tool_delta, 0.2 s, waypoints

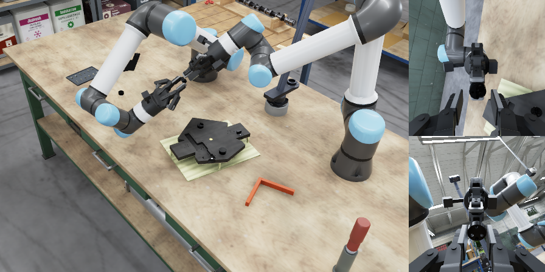R -61 818 1261, 75 -65 16, 49 38 -78, 24. L -14 776 1271, -75 64 -16, 44 67 60, 38. Camera 1063, 3 64 77, 100 -4 0

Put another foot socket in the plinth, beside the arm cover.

R500500500500500500476 L500500507
